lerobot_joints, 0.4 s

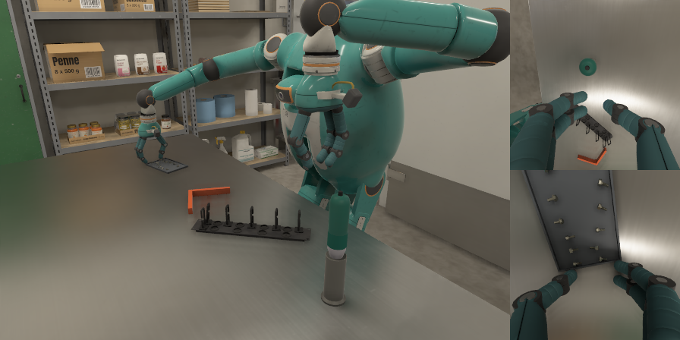R joints 47 73 -49 73 82 -73 0, 468 -514 780, 1 -2 -100, 99 15 1, 52, tips 0 -35 145, 12 35 147, -12 34 147. L joints 69 93 -47 100 -79 97 26, 425 432 1041, 0 0 -100, 100 0 0, 22, tips 0 20 145, 12 -19 147, -12 -18 146. Torso joints 473. Base. Camera 835 908 1259, -48 -80 -36, -86 52 -2
{"right_j1.pos": 47.0, "right_j2.pos": 73.0, "right_j3.pos": -48.8, "right_j4.pos": 72.6, "right_j5.pos": 81.8, "right_j6.pos": -72.8, "right_j7.pos": -0.4, "right_grip.pos": 41, "right_thumb_x.pos": 0.0, "right_thumb_y.pos": -34.5, "right_thumb_z.pos": 145.2, "right_index_x.pos": 11.5, "right_index_y.pos": 35.1, "right_index_z.pos": 146.7, "right_middle_x.pos": -11.5, "right_middle_y.pos": 34.4, "right_middle_z.pos": 146.7, "left_j1.pos": 69.3, "left_j2.pos": 93.2, "left_j3.pos": -46.8, "left_j4.pos": 99.6, "left_j5.pos": -79.5, "left_j6.pos": 96.6, "left_j7.pos": 26.2, "left_grip.pos": 17, "left_thumb_x.pos": 0.0, "left_thumb_y.pos": 20.3, "left_thumb_z.pos": 145.0, "left_index_x.pos": 11.5, "left_index_y.pos": -18.8, "left_index_z.pos": 146.6, "left_middle_x.pos": -11.5, "left_middle_y.pos": -18.4, "left_middle_z.pos": 146.2, "t1.pos": 473.4, "forward.pos": 0.0, "left.pos": 0.0, "turn_left.pos": 0.0}

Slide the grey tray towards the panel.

{"right_j1.pos": 46.3, "right_j2.pos": 74.0, "right_j3.pos": -51.1, "right_j4.pos": 83.5, "right_j5.pos": 80.8, "right_j6.pos": -72.5, "right_j7.pos": 9.4, "right_grip.pos": 42, "right_thumb_x.pos": 0.0, "right_thumb_y.pos": -36.2, "right_thumb_z.pos": 145.9, "right_index_x.pos": 11.5, "right_index_y.pos": 33.2, "right_index_z.pos": 147.3, "right_middle_x.pos": -11.5, "right_middle_y.pos": 34.1, "right_middle_z.pos": 146.8, "left_j1.pos": 69.1, "left_j2.pos": 93.1, "left_j3.pos": -47.0, "left_j4.pos": 99.4, "left_j5.pos": -79.5, "left_j6.pos": 96.5, "left_j7.pos": 26.0, "left_grip.pos": 17, "left_thumb_x.pos": 0.0, "left_thumb_y.pos": 19.5, "left_thumb_z.pos": 145.0, "left_index_x.pos": 11.5, "left_index_y.pos": -18.6, "left_index_z.pos": 146.5, "left_middle_x.pos": -11.5, "left_middle_y.pos": -18.5, "left_middle_z.pos": 146.2, "t1.pos": 474.1, "forward.pos": 0.0, "left.pos": -0.1, "turn_left.pos": 0.0}
